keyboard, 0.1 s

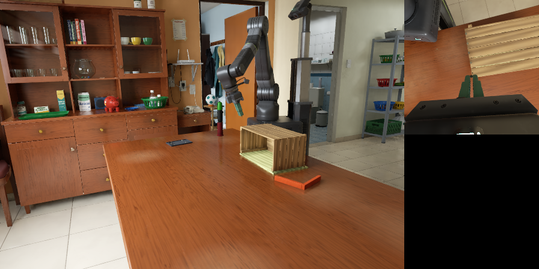R 195 223 1383, 35 93 11, 26 2 -97, 6. Base. Camera 1210, -1 23 97, 100 3 0

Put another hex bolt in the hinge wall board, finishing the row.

> d2 f9 q1 x6
